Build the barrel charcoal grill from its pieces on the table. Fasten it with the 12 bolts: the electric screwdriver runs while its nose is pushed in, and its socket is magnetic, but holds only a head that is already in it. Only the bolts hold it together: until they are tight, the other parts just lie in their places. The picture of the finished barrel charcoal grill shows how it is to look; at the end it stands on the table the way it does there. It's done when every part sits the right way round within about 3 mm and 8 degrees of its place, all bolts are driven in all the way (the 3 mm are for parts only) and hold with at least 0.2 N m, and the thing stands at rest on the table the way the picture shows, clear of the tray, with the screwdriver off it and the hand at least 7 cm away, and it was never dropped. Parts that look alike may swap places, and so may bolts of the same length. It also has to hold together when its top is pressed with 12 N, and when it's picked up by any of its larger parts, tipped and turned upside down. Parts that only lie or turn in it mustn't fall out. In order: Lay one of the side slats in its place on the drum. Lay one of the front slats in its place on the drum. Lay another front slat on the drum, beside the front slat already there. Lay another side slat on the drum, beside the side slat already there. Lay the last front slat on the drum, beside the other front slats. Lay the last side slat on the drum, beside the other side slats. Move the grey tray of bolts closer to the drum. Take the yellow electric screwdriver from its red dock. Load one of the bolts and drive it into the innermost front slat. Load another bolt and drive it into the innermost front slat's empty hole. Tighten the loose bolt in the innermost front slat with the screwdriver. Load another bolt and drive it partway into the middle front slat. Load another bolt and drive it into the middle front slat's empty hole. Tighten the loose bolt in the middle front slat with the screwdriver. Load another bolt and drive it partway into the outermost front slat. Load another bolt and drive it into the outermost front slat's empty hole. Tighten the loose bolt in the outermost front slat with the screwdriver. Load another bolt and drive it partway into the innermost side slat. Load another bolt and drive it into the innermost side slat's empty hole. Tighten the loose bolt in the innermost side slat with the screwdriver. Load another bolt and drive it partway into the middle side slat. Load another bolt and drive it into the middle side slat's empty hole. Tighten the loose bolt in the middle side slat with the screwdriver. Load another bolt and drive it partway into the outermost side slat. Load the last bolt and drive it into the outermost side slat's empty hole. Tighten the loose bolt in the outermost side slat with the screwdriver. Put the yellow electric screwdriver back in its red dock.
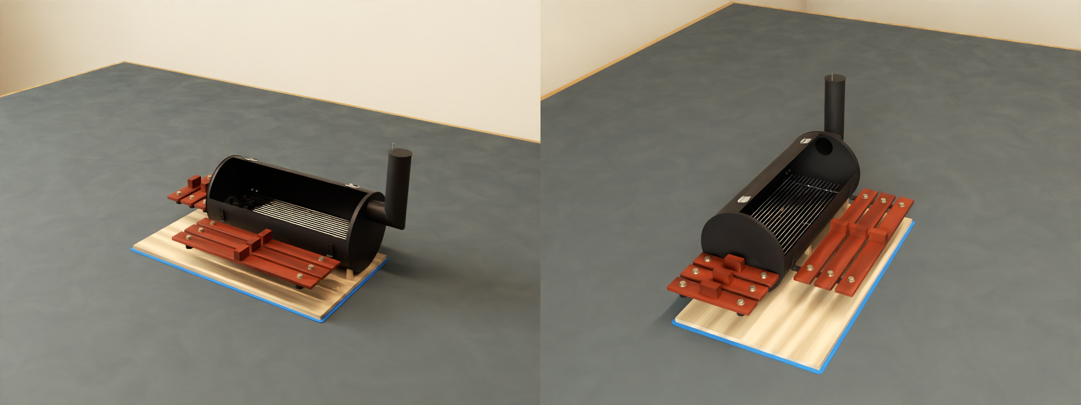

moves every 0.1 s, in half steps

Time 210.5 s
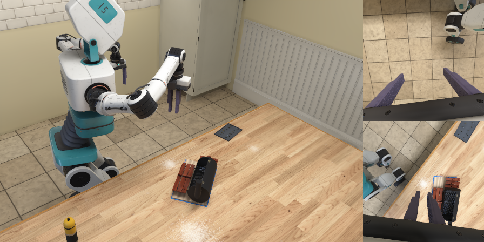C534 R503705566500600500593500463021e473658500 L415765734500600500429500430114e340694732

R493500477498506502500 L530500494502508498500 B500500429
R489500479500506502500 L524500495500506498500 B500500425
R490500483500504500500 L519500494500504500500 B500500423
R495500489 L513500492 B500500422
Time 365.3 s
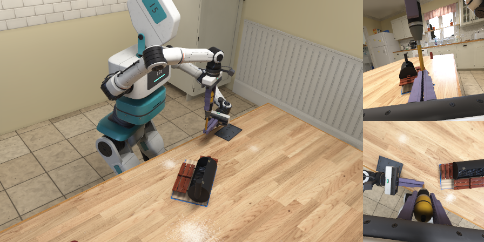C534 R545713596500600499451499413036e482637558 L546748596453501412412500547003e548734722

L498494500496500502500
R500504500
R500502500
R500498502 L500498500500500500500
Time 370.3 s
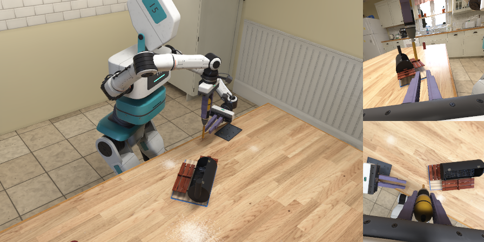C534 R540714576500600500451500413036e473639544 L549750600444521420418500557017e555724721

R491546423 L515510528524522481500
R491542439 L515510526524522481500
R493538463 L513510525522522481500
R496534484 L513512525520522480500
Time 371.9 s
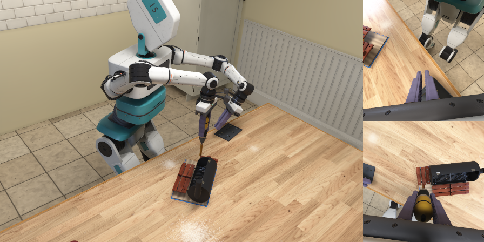C534 R538727561499600500451499413036e470645536 L564760622454588488476501597009e568700700

L523510525505526475500
L521512524503526475500
L521510522501526476500
L523508521501526476500
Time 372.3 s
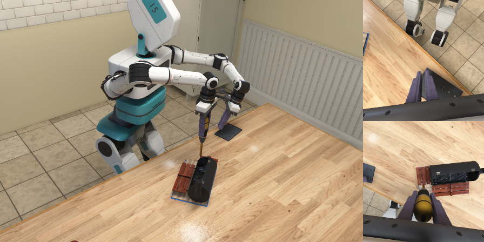C534 R538727561499600500451499413036e470645536 L569763628470595498497501600009e568698701

L525506521501526476500
L523506521499528476500
L523508521497528478500
L523510521495528478500
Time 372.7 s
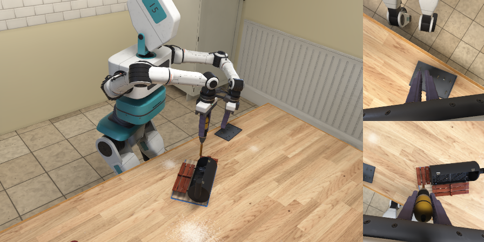C534 R538727561499600500451500413036e470645536 L574764632488599502518500598009e568696705

L522510519493530479500
L522508519493530479500
L522508517494528481500
L522508517492530483500
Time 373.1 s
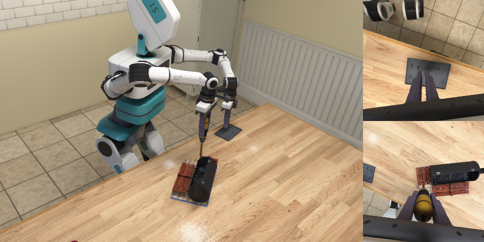C534 R538727561500600500451500413036e470645536 L579766637504600498540501592009e566696712

L522508517492530485500
L520510520492528485500
L514516514493522491500
L507518507496514497500
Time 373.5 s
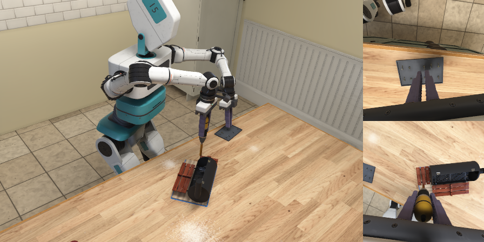C534 R538727561500600500451500413036e470645536 L583769641513599490558501582009e564696721

L504514503500506498500
hold
L500500500
hold
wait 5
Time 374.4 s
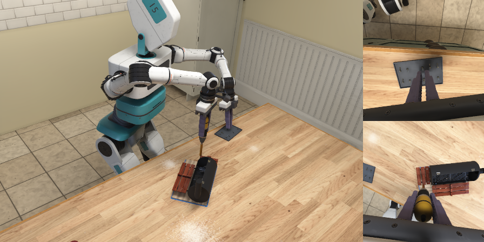C534 R538727561499600500451499413036e470645536 L584771641513599490560500580009e563697722

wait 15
R504500498 L500504500
R509504495 L500510498500498500500
R511508493 L502514498
R507510495 L502514500
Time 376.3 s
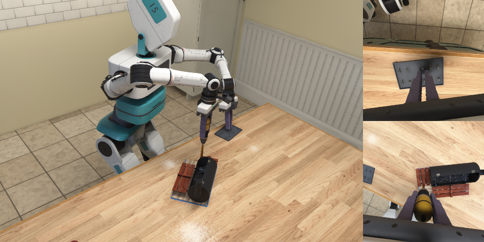C534 R540728560499600500451499413036e472646536 L584773641513599490559500581009e563698721

R504506498 L500510502
R500500500
hold
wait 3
R500500502 L500502500
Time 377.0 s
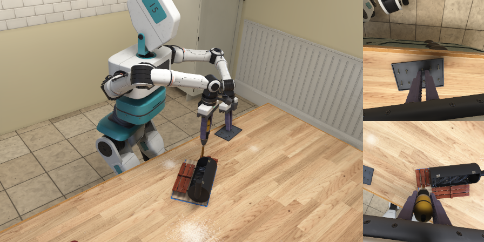C534 R540729560499600500451499413036e472646536 L584774641513599490559500581009e563698721

R500502502 L500504498
L500508498
R500500500 L498508500
L498506500
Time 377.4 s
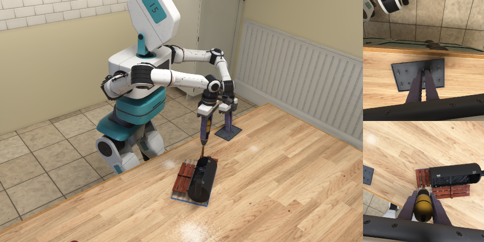C534 R540730560500600500451499413036e472646536 L584775641513599490559500581009e563699721

L500504500
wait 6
R500498500
R502494498
hold
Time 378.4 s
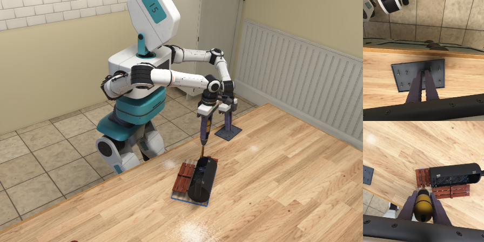C534 R540730560500600500451499413036e472646536 L583775641513599490559500581009e563699721

hold
R500500500
R500502500
R500502500
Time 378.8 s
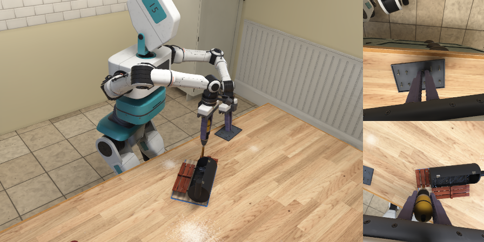C534 R541730560500600500451499413036e472647536 L583775641513599490559500581009e563699721

hold
hold
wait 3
R500500500
hold
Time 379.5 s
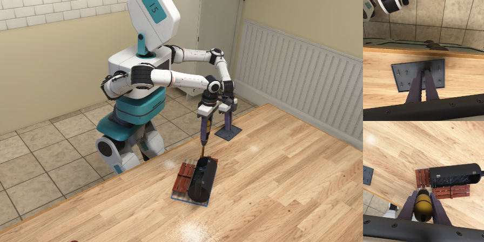C534 R541730560500600500451499413036e472647536 L583775641513599490559500581009e563699721

hold
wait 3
L502502500500498500491
R502500502
R500502502
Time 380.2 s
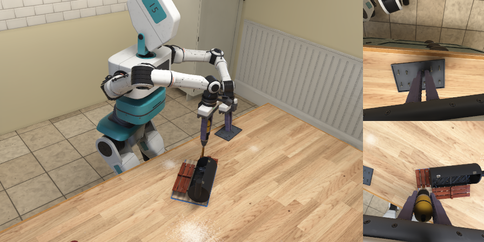C534 R541731560500600500451500413036e472647536 L583775641513599490559500581009e563699721

R500502502
R500502500
R500502500
hold
hold
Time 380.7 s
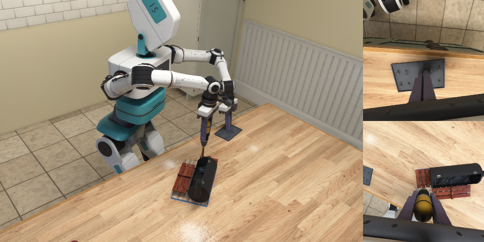C534 R541731560500600499451499413036e473647536 L584775641513599490559500581002e563699721

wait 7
R500502502
R500504504
R498504502
hold
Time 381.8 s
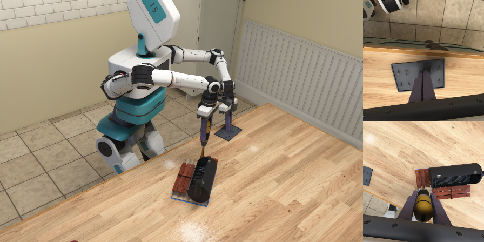C534 R541731560500600499451499413036e473647536 L584775641513599490559500581002e563699721

R498502496
R500502496
hold
R502504498
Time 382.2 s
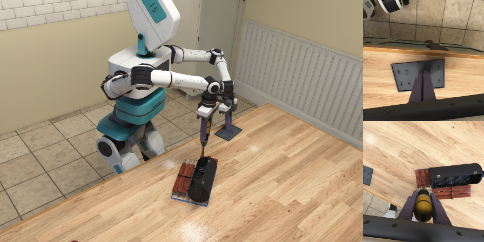C534 R540731560500600500452500413036e472647535 L584775641513599490559500581002e563699721

R504504500
R504502502
R502502504
R500502504
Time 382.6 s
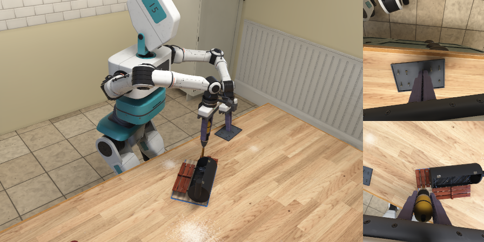C534 R541731560499600500451499413036e473647536 L584775641513599490559500581002e563699721

R497502504
R494502503
R496502498
R498504496
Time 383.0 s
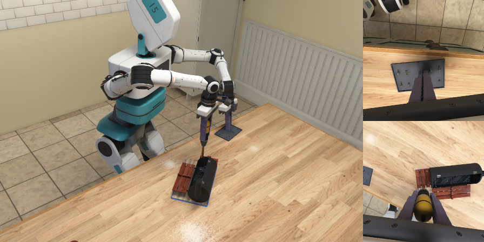C534 R540731560501600499451499413036e472647536 L584775641513599490559500581002e563699721

R500502498
R502502500
R502502502
hold
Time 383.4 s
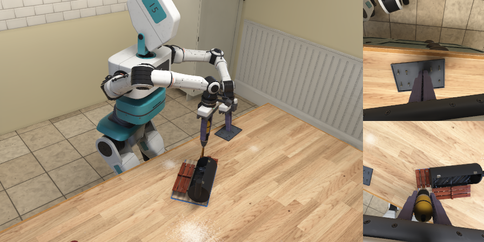C534 R541731560500600500451499413036e473647536 L584775641513599490559500581002e563699721

hold
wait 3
R500504500
R500508500
R500510500
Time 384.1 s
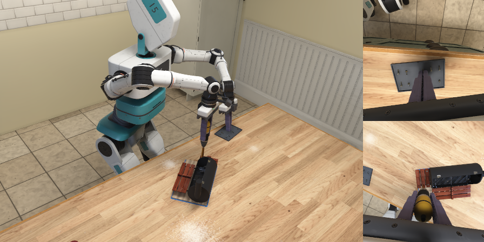C534 R541732560500600499451499413036e473647536 L584775641513599490559500581002e563699721

R498510498
hold
hold
hold
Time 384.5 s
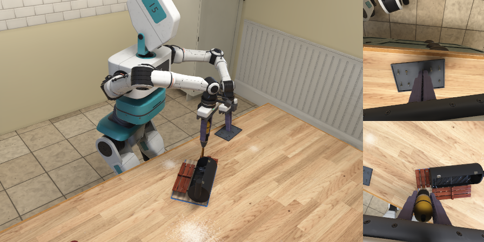C534 R540732560500600500451500413036e472647535 L584775641513599490559500581002e563699721

hold
hold
R500508500
hold
